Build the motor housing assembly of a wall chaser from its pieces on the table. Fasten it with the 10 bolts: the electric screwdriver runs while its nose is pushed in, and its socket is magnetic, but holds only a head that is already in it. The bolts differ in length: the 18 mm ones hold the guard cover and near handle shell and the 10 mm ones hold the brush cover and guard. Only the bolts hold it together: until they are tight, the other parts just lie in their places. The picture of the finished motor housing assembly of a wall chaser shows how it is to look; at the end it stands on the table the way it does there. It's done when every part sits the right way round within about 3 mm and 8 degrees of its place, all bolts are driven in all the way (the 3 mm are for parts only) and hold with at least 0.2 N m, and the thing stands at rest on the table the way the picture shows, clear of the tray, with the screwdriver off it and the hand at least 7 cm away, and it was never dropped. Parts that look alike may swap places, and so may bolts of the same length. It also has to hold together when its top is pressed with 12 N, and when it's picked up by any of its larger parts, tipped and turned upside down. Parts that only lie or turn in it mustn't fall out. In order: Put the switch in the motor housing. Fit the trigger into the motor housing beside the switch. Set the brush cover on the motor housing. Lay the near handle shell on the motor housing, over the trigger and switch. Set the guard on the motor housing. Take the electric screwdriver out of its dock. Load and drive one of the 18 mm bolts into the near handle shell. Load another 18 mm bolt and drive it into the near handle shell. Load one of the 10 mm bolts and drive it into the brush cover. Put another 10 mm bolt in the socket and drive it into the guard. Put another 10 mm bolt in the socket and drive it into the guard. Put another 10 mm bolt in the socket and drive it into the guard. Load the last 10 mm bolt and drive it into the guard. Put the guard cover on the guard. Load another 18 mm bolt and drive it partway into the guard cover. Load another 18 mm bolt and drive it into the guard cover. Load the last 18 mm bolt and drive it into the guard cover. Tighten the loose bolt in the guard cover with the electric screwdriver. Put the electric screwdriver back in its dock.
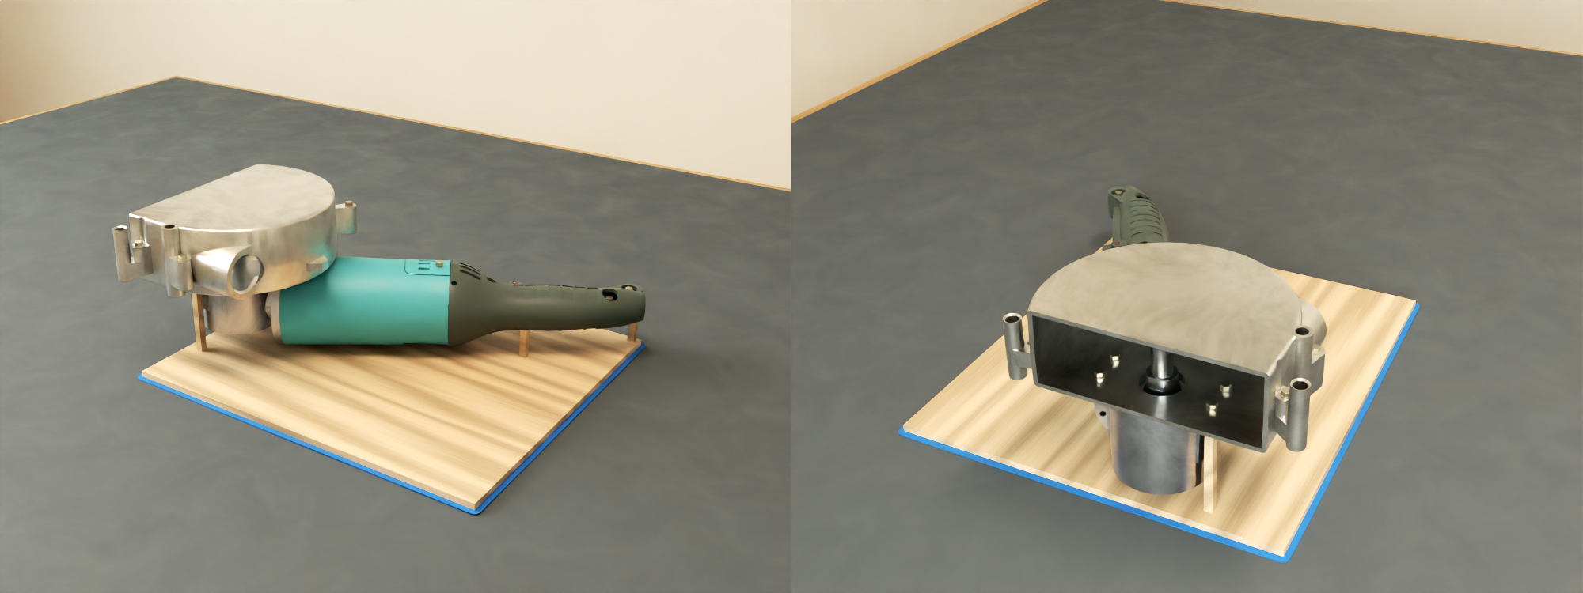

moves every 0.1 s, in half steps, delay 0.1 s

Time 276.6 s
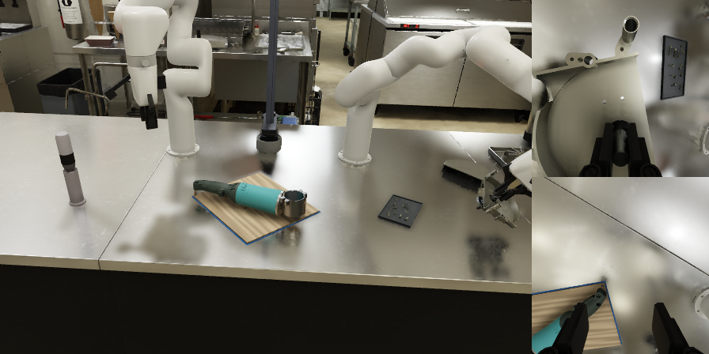C529 R420605519500600500456500590060e426529625 L664640487442581510428444541013e627555548

L435488516516476485500
L428486517517474482500
L426488516517472482500
L424488515515472483500
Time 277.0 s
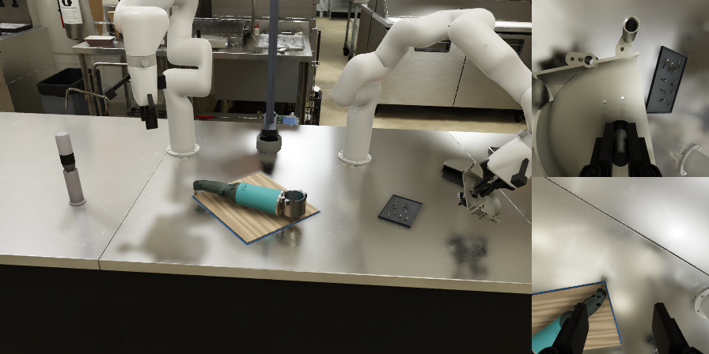C529 R420605519500600500456500590060e426529625 L650638490450586509416449520013e614541555

L429488515514472484500
L428488517514472484500
L428488517514472484500
L427486515512470484500
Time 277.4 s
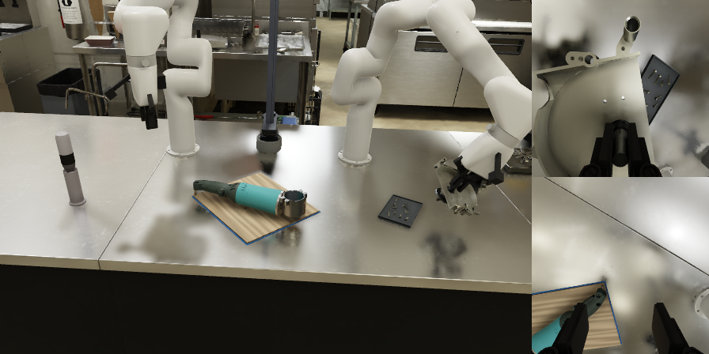C529 R420605519500600500456500590060e426529625 L635636494459591508409459497013e603533566

L427486515512470484500
L427488515510470483500
L427488515510470483500
L429488515509470485500
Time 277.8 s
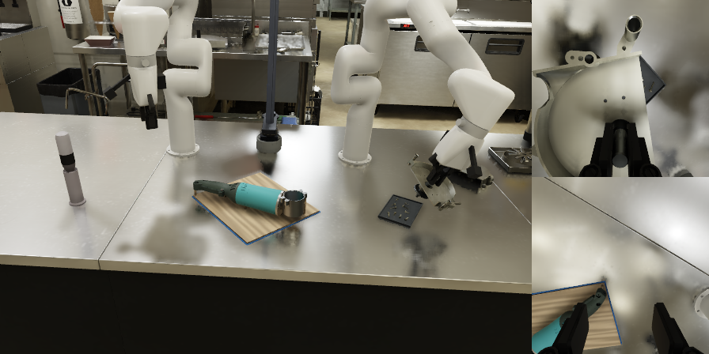C529 R420605519500600500456500590060e426529625 L619635497469595507408472473013e596528578

L427486515508468484500
L428488513508468484500
L425486514507468485500
L427488515507470485500
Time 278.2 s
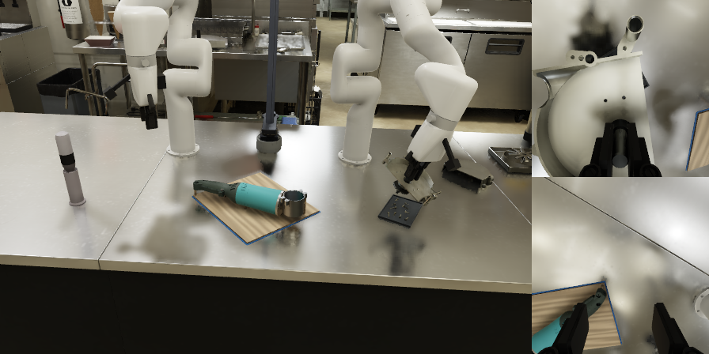C529 R420605519500600500456500590060e426529625 L604632500479598506414484451013e592526589

L427486515505468485500
L425488514505468485500
L429488515503468484500
L424488515502468486500
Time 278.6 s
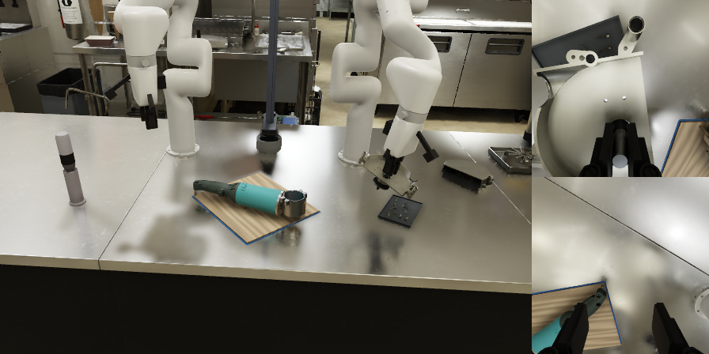C529 R420605519500600500456500590060e426529625 L589630503489599505427495432012e589526597

L426488516502468486500
L427486515500468485500
L427486515500468485500
L427486515499468484500
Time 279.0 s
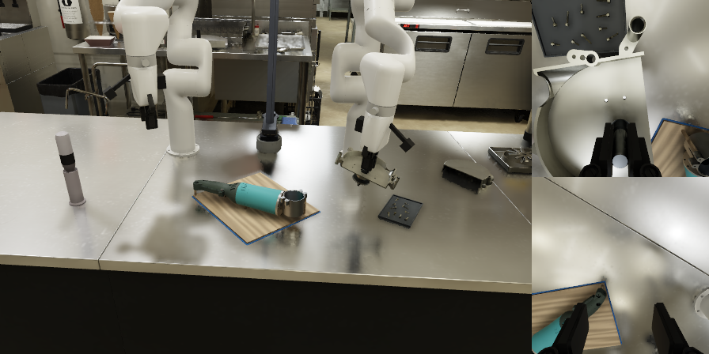C529 R420605519500600500456500590060e426529625 L573628506499600504445502417013e587526602

L425486514499468484500
L425486514498468486500
R500500500500498500500 L426488516498468486500
L427486515496468485500
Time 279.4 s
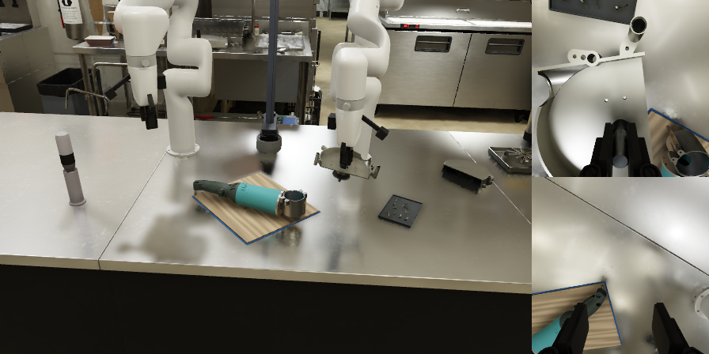C529 R420605519500600500455500589060e426529625 L558626510509600503467506406013e585526602

L426486516494468484500
L426488516493466486500
L429488515493468486500
L435490512494470489500
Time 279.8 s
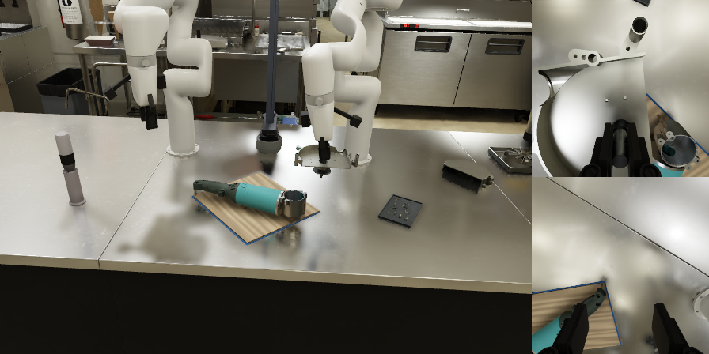C529 R420605519500600500455500589060e426529625 L543624513520598502491503400012e583526598

L439490512494474489500
L456492510495480491500
L468494507496488494500
L483496503497492496500
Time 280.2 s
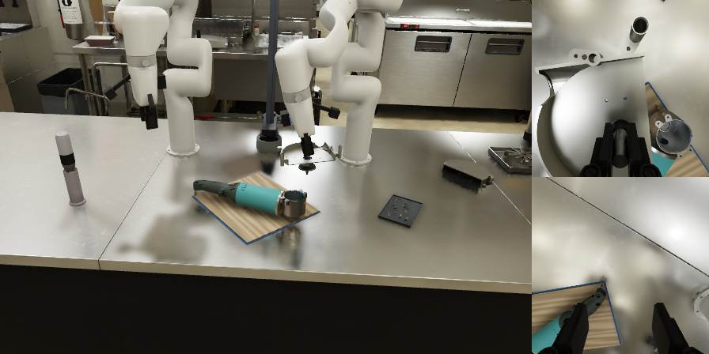C529 R420605519500600500455500589060e426529625 L533622515526597501506499400012e581526592

hold
hold
hold
L500498500
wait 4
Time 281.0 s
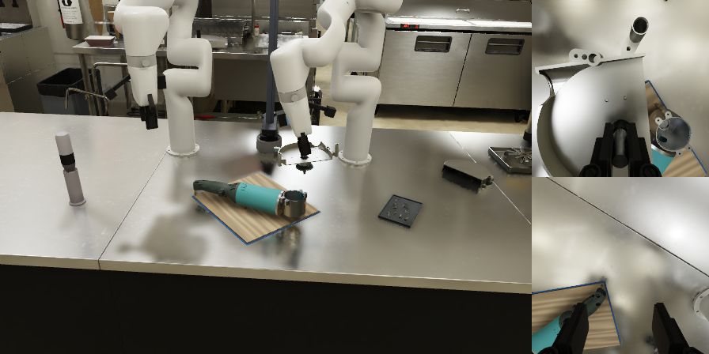C529 R420605519500600500455500589060e426529625 L532623515527596501508499400012e581526591

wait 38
L496496494500496500500
L494496484499492502500
L491494472501486503500
L489494462501480503500
L483492450500474504500
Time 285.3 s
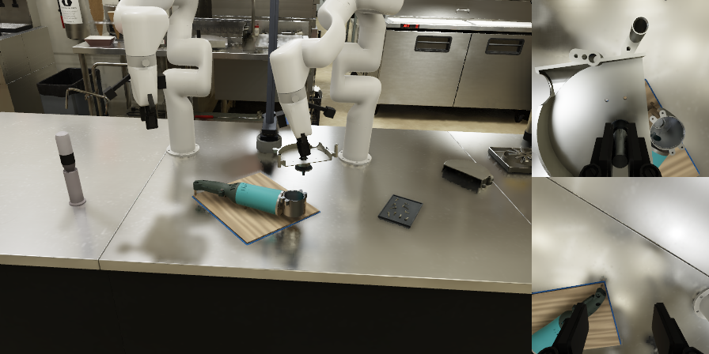C529 R420605519500600500455500589060e426529625 L530622511525597503515499401012e581527584

L481494442499470506500
L482500439499468506500
L481508441500468504500
L483520452501472503500
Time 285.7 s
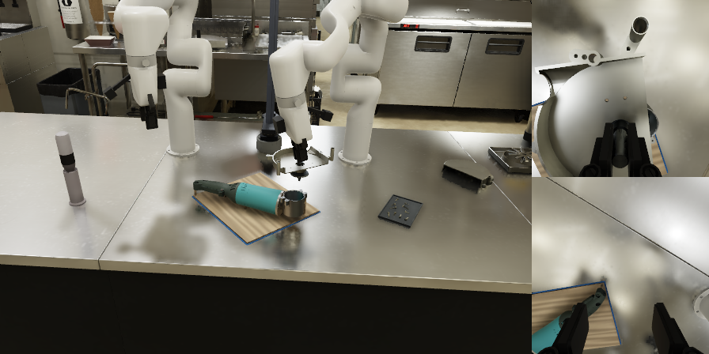C529 R420605519500600500455500589060e426529625 L527622499520598507537499407012e580530570

L485528462501478503500
L491530476501488503500
L495526487499494502500
L498520495
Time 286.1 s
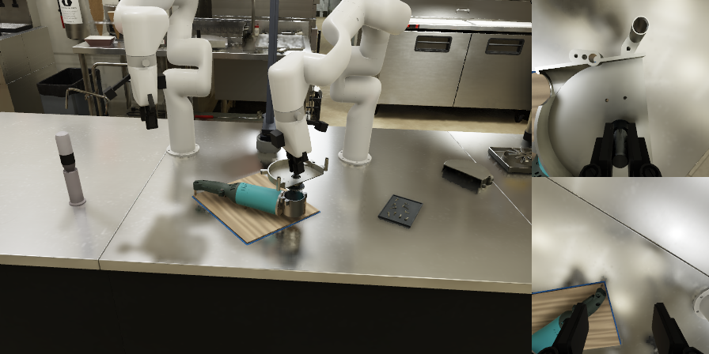C529 R420605519500600500455500589060e426529625 L524628492518598511549501413012e580534562

L500514500
L500506500
hold
hold
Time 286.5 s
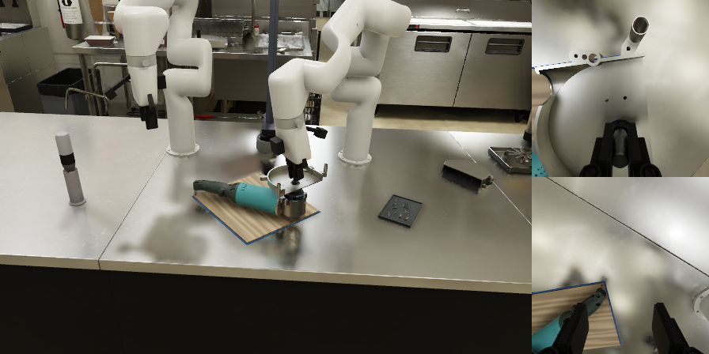C529 R420605519500600500455500589060e426529625 L524631492518598510549500413012e579534561

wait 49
L500498500
L500500500
L500504500
L500506500
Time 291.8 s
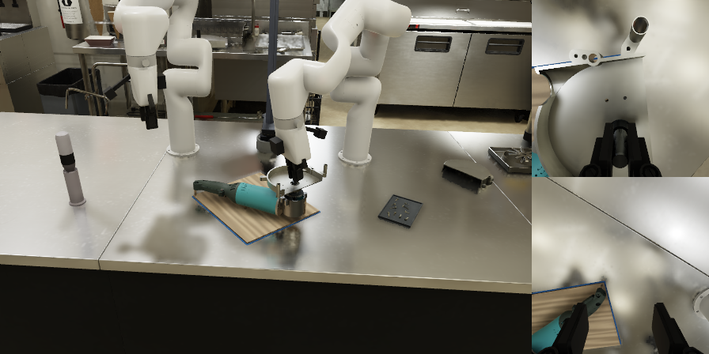C529 R420605519500600500455500589060e426529625 L524631492517598510549500413012e579534561

L500506500
L500506500
L500508500
L500510500
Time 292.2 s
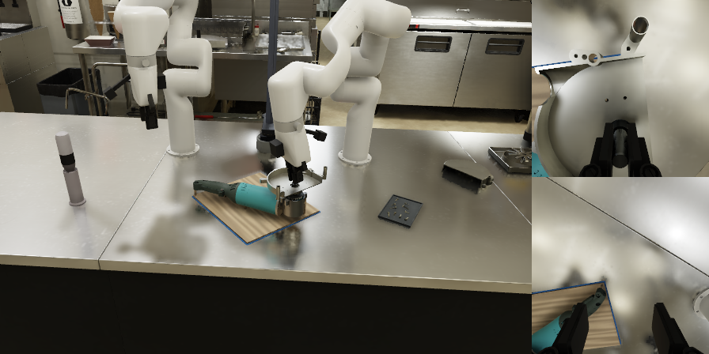C529 R420605519500600500455500589060e426529625 L524633492518598510549500413012e579534560

L500508500
L500510500
L500514500
L502498501
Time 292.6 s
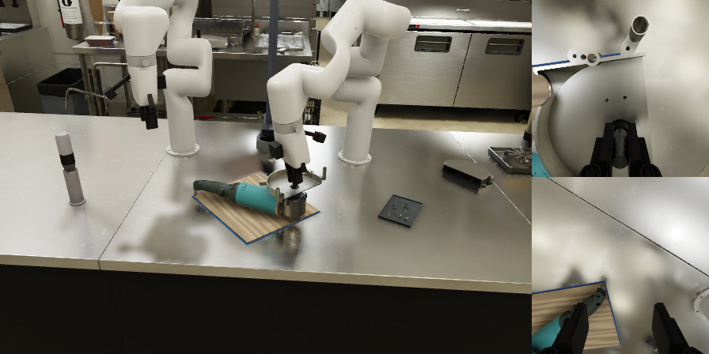C529 R420605519500600500455500589060e426529625 L523634491518598509549499413013e579535560

hold
hold
hold
hold
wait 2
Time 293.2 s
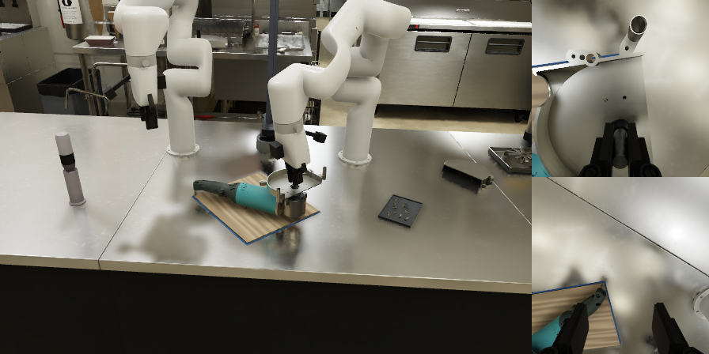C529 R420605519500600500455500589060e426529625 L524634492517598510549501413012e579535560

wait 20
L501496498
hold
L501494498
L500494500
L500492500
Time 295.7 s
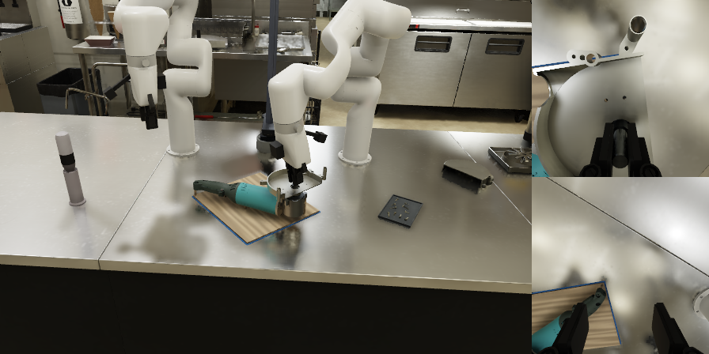C529 R420605519500600500455500589060e426529625 L524634492517598511549501413013e579535560

L500490500
L500492500499500502500
L498492499498500504500
hold
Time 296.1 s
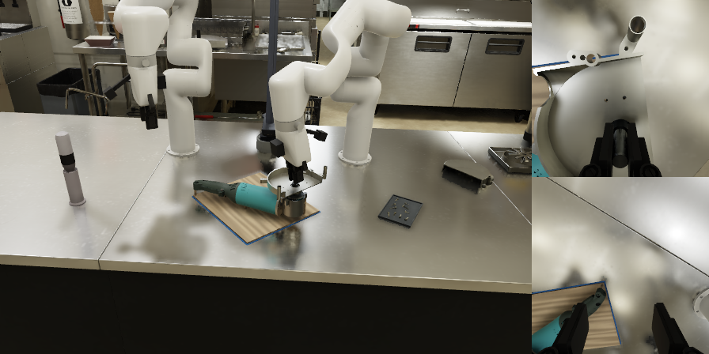C529 R420605519500600500455500589060e426529625 L524632492516598510550500413012e580534561

L499498502499502502500
L499500502499502502500
L500500500
L499500497499500502500
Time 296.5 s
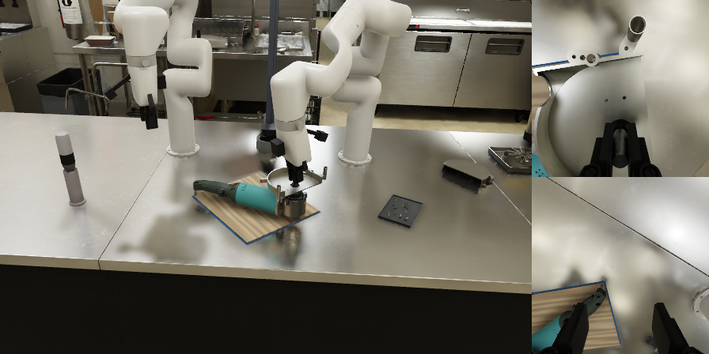C529 R420605519500600500455500589060e426529625 L524633492515598509549500413012e580534562

L498504499
L500504500
L500504500
L500506500
L500510500
L500498500
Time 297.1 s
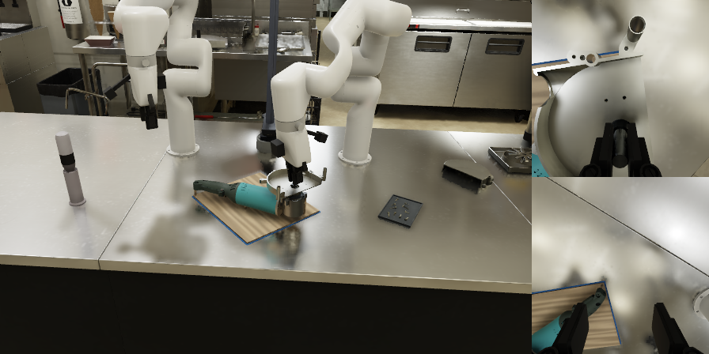C529 R420605519500600500455500589060e426529625 L524633492515599508549500413013e580534562

hold
hold
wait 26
L500496500
hold
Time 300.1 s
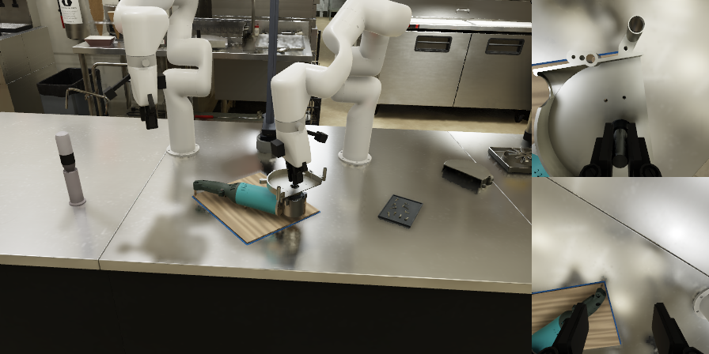C529 R420605519500600500455500589060e426529625 L524633492515599509549500413012e580534562

L500494500
L500494500
L500492500501502498500
L500492500
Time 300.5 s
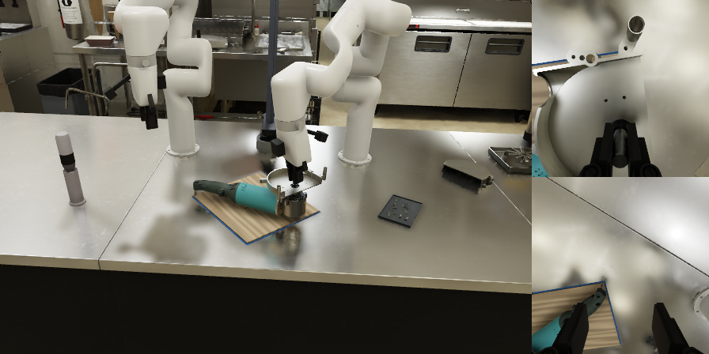C529 R420605519500600500455500589060e426529625 L524632491515598509548500412012e580534562

L500496500503500499500
L500498500503500499500
L500502500
L500502500501502498500
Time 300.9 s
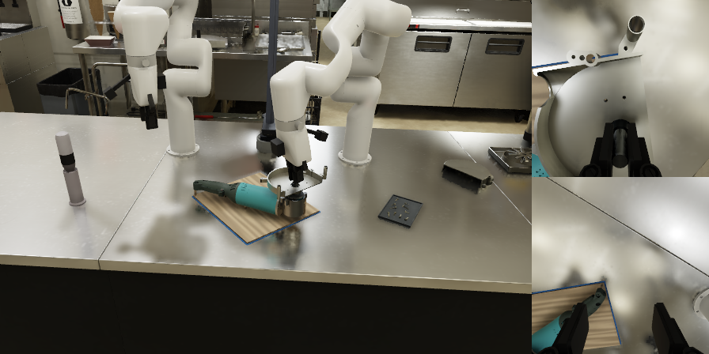C529 R420605519500600500455500589060e426529625 L524633492516598510548501412012e579534561

L500502500
L500504500
L500504500
L502508501
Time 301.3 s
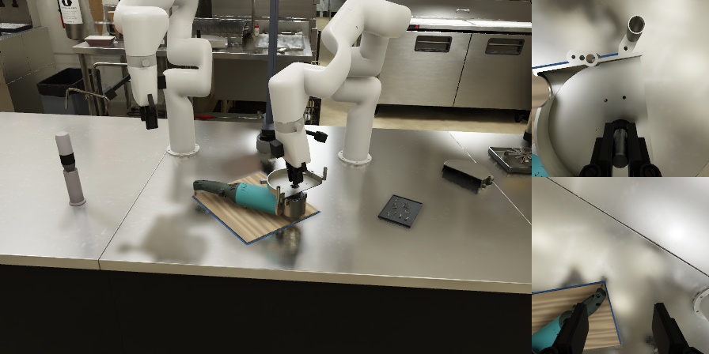C529 R420605519500600500455500589060e426529625 L524634492517598510547501412012e579534561

L501508498
L501512498
L504516502
L504496502
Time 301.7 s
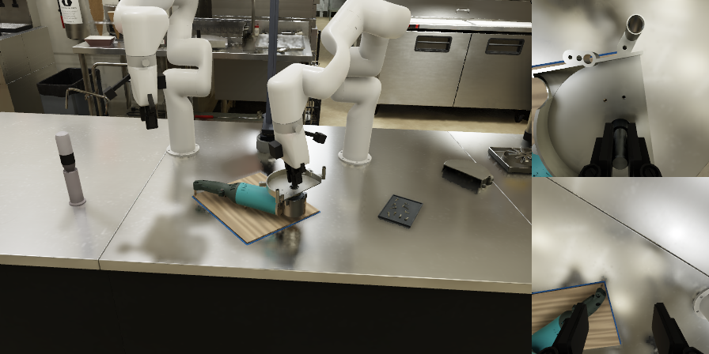C529 R420605519500600500455500589060e426529625 L523634491517598509547500412013e579535560

hold
L503496499
hold
hold
hold
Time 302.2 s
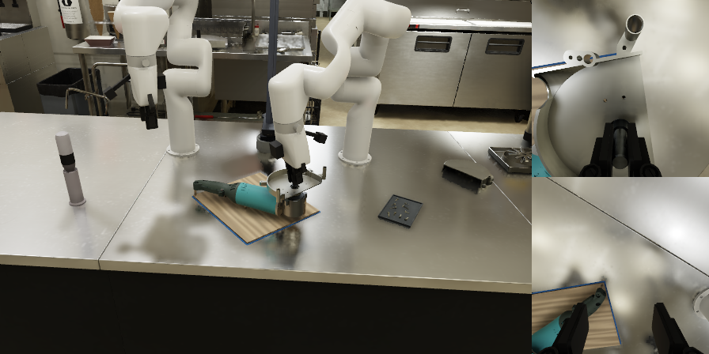C529 R420605519500600500455500589060e426529625 L524634492517598510547501412012e579534560

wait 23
L503498499
hold
L503496499
L502494501
L502492501
L500492500
L500492500499500502500
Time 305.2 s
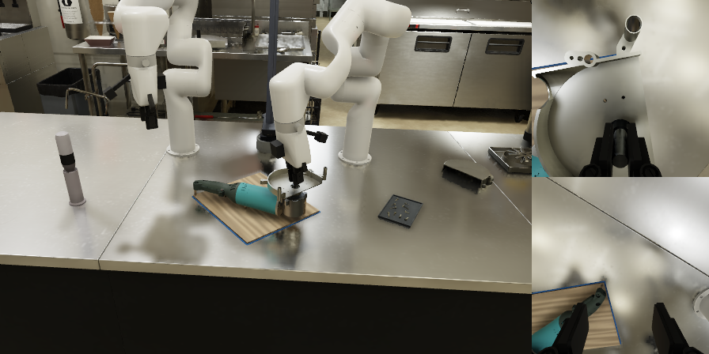C529 R420605519500600500455500589060e426529625 L524633492517598510548501412012e579534561

hold
L498494499498502504500
L498496499498502504500
L500496500498502504500
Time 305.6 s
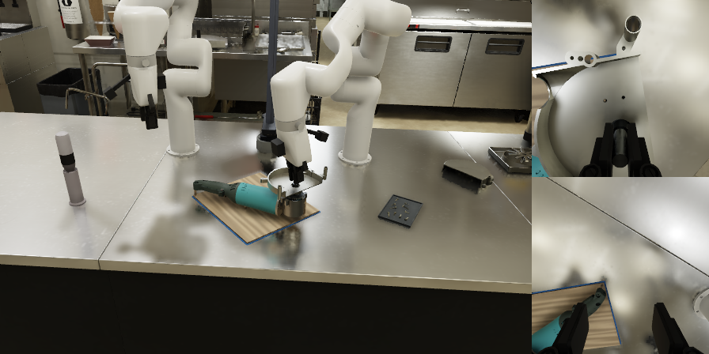C529 R420605519500600500455500589060e426529625 L524633492515598509547501412012e580533562

L499500502
L499502502499500502500
L500502500
L500504500
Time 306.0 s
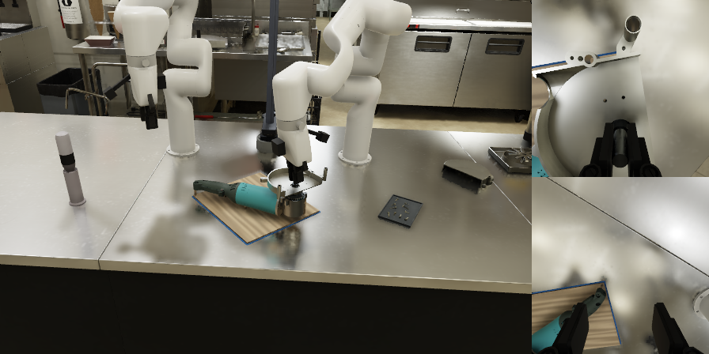C529 R420605519500600500455500589060e426529625 L524633492514599508546500411012e580533563

L501504498
L500504500
L500508500
L500510500
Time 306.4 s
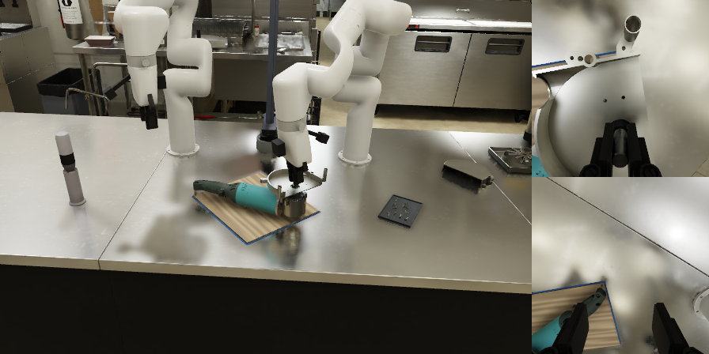C529 R420605519500600500455500589060e426529625 L524633492514599508547500412012e580533563

L500498500
hold
hold
hold
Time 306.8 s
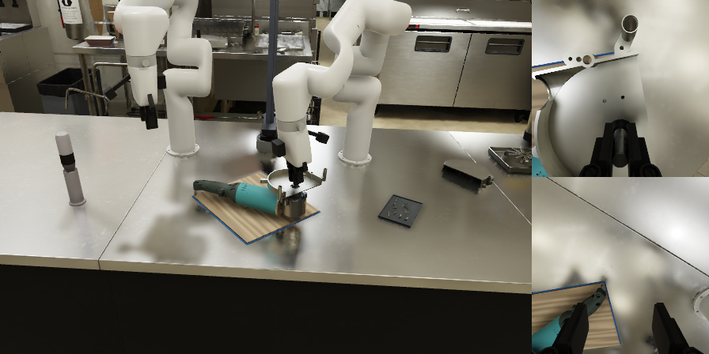C529 R420605519500600500455500589060e426529625 L524634492514599508547500412012e580533563

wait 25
L501496498
hold
L498494499
L498492499
L500490500501502498500
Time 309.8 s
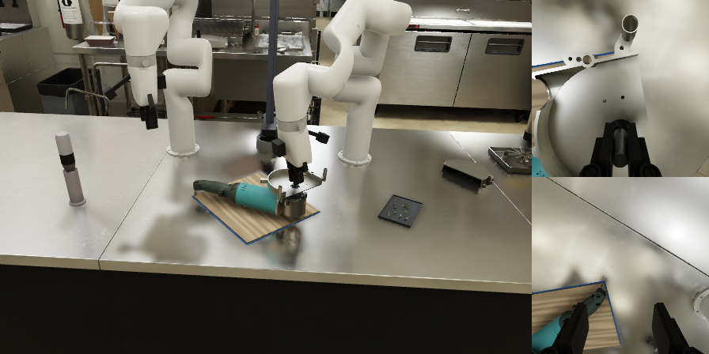C529 R420605519500600500455500589060e426529625 L524633492514599508547501412012e580533563

L500492500
L500494500501502498500
L500496500502502496500
L500496500502502496500
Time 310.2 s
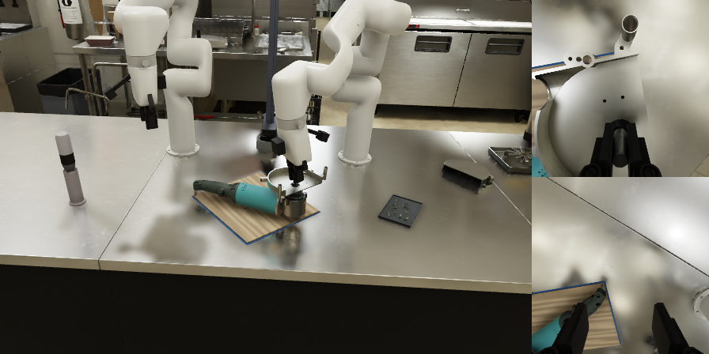C529 R420605519500600500455500589060e426529625 L525632492515599508545500411012e580533563

L500498500504502497500
L500500500504502497500
L498500499
L498502499
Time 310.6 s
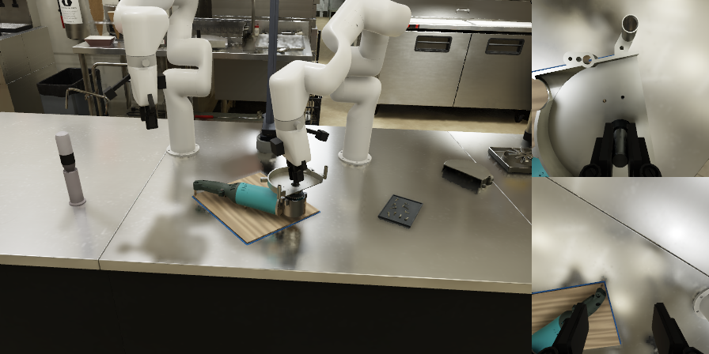C529 R420605519500600500455500589060e426529625 L524632492518598510544501410012e579534561

L500504500
L500506500
L500506500
L500504500
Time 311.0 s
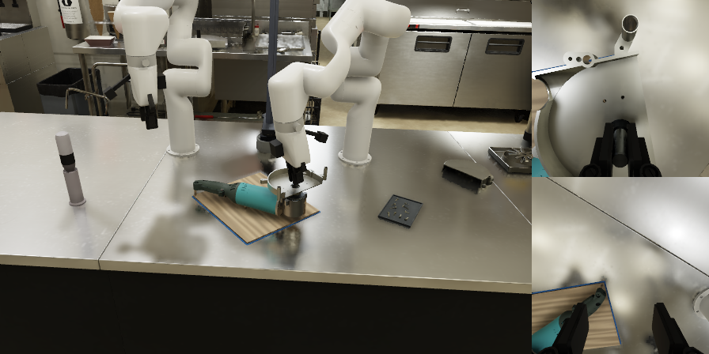C529 R420605519500600500455500589060e426529625 L524634492518598510544501410012e579534560

L502506501
L502510501
L502514501
L502498501
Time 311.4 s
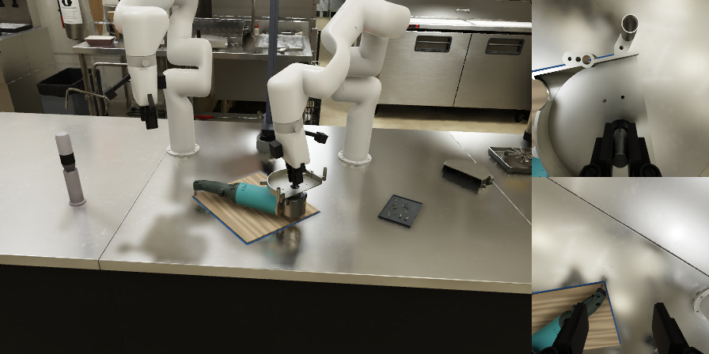C529 R420605519500600500455500589060e426529625 L524634491518598509544500410012e579534561

hold
hold
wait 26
L503496499
hold
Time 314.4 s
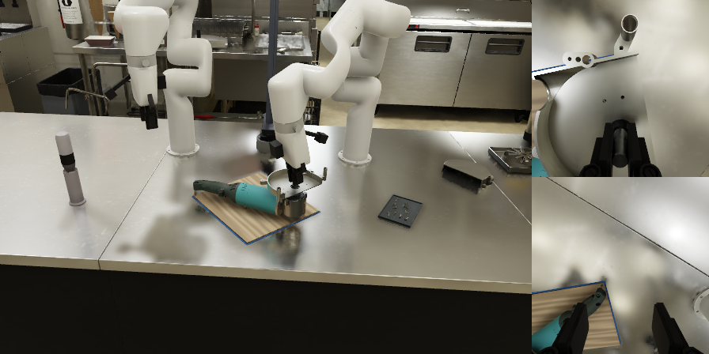C529 R420605519500600500455500589060e426529625 L524634492518598510544501410012e579534561

L500494500
L500492500
L498490499
hold
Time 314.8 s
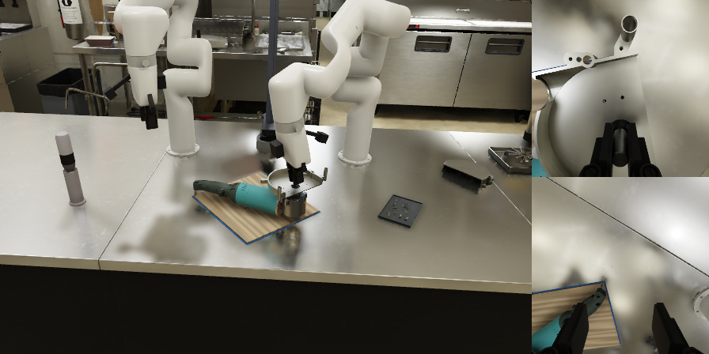C529 R420605519500600500455500589060e426529625 L525633492518598510544501410012e579534561

L500496500
hold
L500500500
L498502499
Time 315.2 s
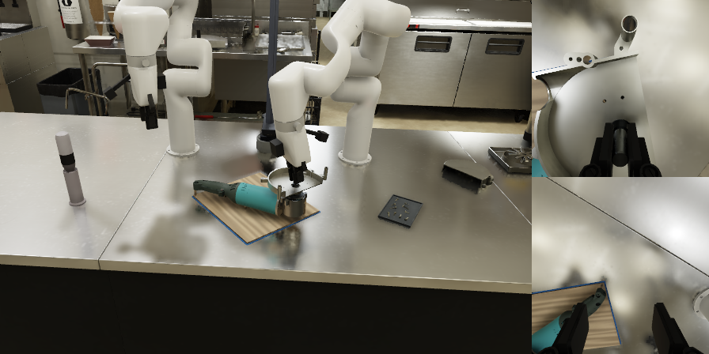C529 R420605519500600500455500589060e426529625 L525633492518598510544501410012e579534561

L500504500
L500504500
L500506500
L500508500501500498500
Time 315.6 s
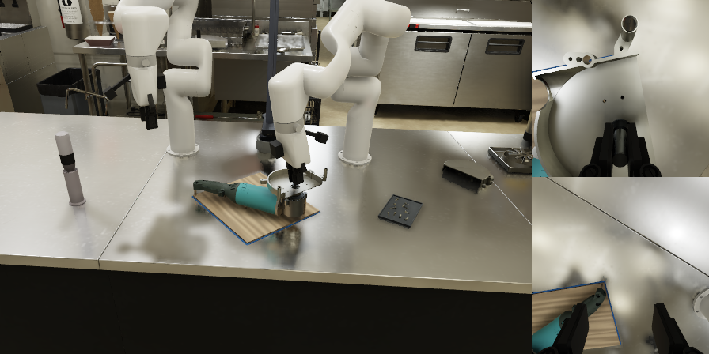C529 R420605519500600500455500589060e426529625 L524634491518598509544501410012e579534561

L502512501
L500498500500500500500
hold
hold
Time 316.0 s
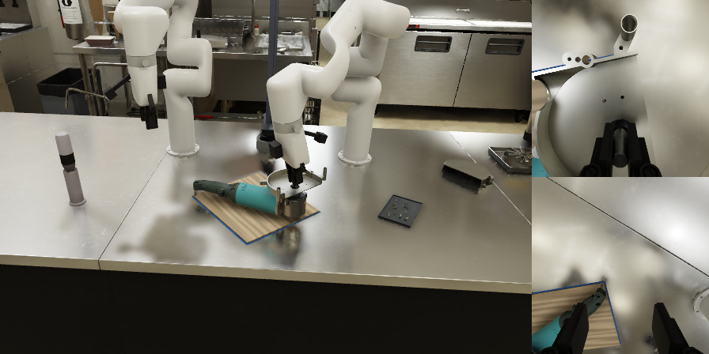C529 R420605519500600500455500589060e426529625 L524634492518598509544500410012e579534561

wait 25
L503498499
L503496499
hold
L502494501
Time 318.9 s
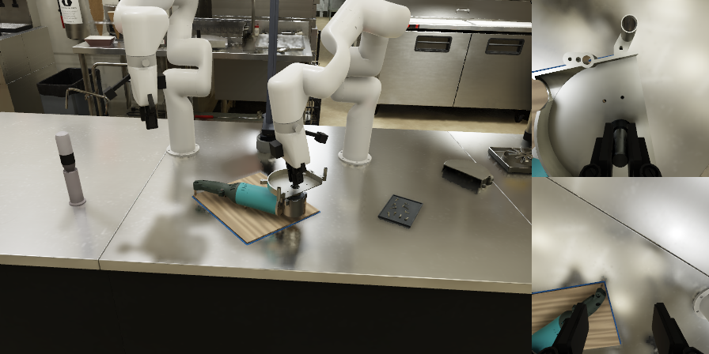C529 R420605519500600500455500589060e426529625 L524634492518598509544501410012e579534561

L500492500
L500492500
L500492500
hold
